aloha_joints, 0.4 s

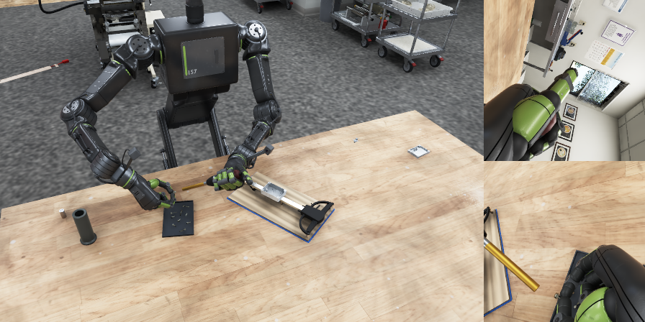R joints 48 54 -47 77 106 -64 35, 531 -244 98, -29 82 -49, 88 2 -48, 0, tips 18 40 105, 19 53 107, 6 45 63, -10 43 56, -22 42 51. L joints 45 -3 -49 61 53 16 127, 649 -124 254, 29 -59 75, -87 16 46, 0, tips 67 -95 80, 21 -41 78, 5 -36 73, -11 -35 71, -29 -47 76. Torso joints 363. Base. Camera 1404 -378 907, -73 30 -62, 37 93 1
[0.780, -0.045, -0.854, 1.062, 0.924, 0.275, 2.216, 0.00, 0.067, -0.095, 0.080, 0.021, -0.041, 0.078, 0.005, -0.036, 0.073, -0.011, -0.035, 0.071, -0.029, -0.047, 0.076, 0.846, 0.934, -0.828, 1.339, 1.847, -1.122, 0.619, 0.00, 0.018, 0.040, 0.105, 0.019, 0.053, 0.107, 0.006, 0.045, 0.063, -0.010, 0.043, 0.056, -0.022, 0.042, 0.051, 0.363, 0.000, 0.000, 0.000]

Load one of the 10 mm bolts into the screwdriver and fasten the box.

[0.828, -0.031, -0.943, 1.022, 1.022, 0.333, 2.230, 0.00, 0.065, -0.096, 0.080, 0.022, -0.041, 0.074, 0.005, -0.037, 0.068, -0.011, -0.035, 0.068, -0.029, -0.047, 0.075, 0.876, 0.905, -0.835, 1.312, 1.843, -1.143, 0.655, 0.00, 0.018, 0.044, 0.103, 0.020, 0.048, 0.105, 0.006, 0.044, 0.063, -0.010, 0.042, 0.056, -0.021, 0.042, 0.051, 0.363, 0.000, 0.000, 0.001]
